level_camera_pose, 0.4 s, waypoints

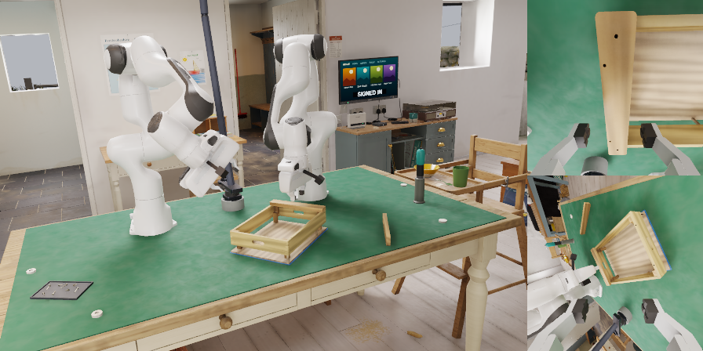R -133 363 1300, 65 70 28, -65 71 -28, 60. L 96 520 1572, 0 100 0, -52 0 -85, 57. Camera 650, -2 27 96, 100 6 0
R467591575565570528435571472060 L524630643500600500448500415057

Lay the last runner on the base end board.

R467591575565570529436571472060 L548630642498599490419493442049
